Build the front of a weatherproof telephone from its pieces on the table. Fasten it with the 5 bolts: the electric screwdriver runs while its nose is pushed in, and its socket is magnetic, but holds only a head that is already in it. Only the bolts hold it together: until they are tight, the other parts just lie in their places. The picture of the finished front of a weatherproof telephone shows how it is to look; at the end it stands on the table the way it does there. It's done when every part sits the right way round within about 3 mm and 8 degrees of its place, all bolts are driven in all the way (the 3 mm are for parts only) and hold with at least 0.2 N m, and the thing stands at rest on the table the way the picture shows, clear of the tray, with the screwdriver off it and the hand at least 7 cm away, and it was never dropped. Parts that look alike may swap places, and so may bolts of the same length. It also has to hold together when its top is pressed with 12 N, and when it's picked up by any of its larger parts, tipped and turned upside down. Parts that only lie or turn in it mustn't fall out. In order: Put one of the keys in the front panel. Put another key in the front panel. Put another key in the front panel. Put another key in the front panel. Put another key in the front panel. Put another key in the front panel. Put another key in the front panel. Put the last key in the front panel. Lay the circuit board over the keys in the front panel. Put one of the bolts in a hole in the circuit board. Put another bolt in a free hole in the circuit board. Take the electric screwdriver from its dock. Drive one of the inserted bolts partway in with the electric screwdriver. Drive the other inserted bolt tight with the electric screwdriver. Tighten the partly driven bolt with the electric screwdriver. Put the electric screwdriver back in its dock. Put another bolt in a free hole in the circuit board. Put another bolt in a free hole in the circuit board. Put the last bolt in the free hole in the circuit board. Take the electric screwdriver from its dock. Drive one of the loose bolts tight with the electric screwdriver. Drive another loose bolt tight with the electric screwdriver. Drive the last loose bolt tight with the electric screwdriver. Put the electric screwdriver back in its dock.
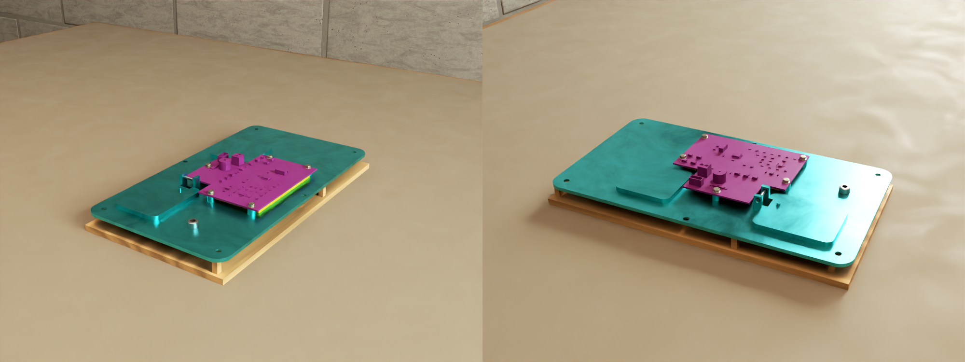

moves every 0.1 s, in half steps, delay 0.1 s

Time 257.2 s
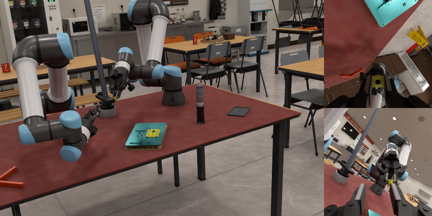C517 R415620636518474595578445471045 L441615669488560421579458456019

R410520444458496526507 L581564495557474514500
R407524452458498526500 L581564495556472511500
R405528458459498525506 L580566496556470509500
R400528464461500526500 L580564496555468506500
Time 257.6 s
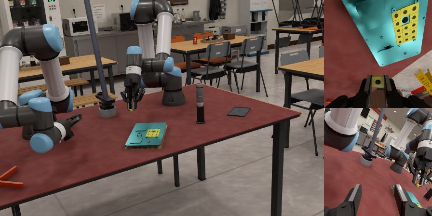C517 R395625625519507598589456486058 L459630667493587451591485462019

R398526470460502528506 L578562495555468503500
R394526475458502526500 L575560496553468499500
R394526479458504526505 L566558498545470496500
R394526479459506525500 L544548500530478497500
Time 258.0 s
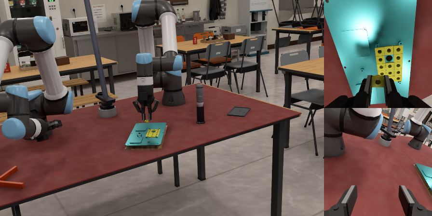C517 R372631618517537591596471494070 L476644666499599487598499482019

R395526478459506525505 L524538501517490497500
R395526478458508524500 L512528501508496499500
R395526480458510524503 L504520501
R395526485458510524500
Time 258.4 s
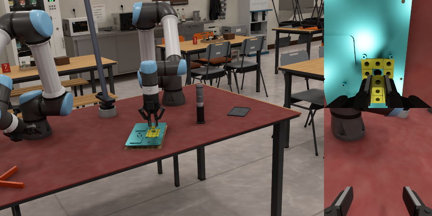C517 R350636614515565575599486492079 L481652666500600499599500490019

R393524486456512523500 L500504500
R393522494457514521500
R393522501457514521500
R395522508457514518500
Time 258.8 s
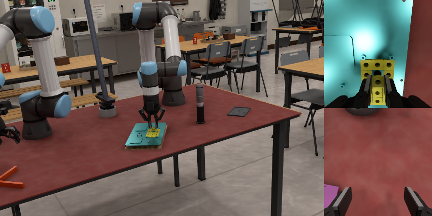C517 R326642612511586551598498483079 L481652666500600499599500490019

R398522514458514516505
R400522518460514518500
R408524517464514516497
R435526512475510511500
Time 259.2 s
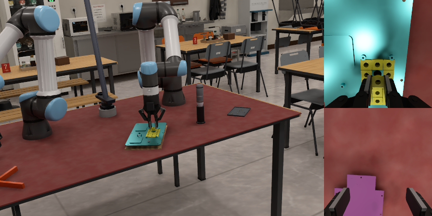C517 R304647615505597522595502470084 L481652666500600499599500490019

R462530507484506508500
R486526502
R496520502498498503500
R500510500
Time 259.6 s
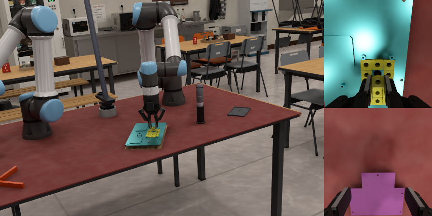C517 R297652616502599512594502466081 L481652666500600499599499490019

hold
hold
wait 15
L500502500
L499508502502500501500
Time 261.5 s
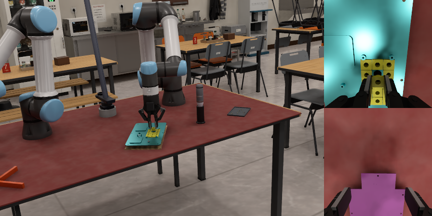C517 R297653616501599512594503467081 L481652666500600499599499490019

L499512502
L500512500
L500510500
hold
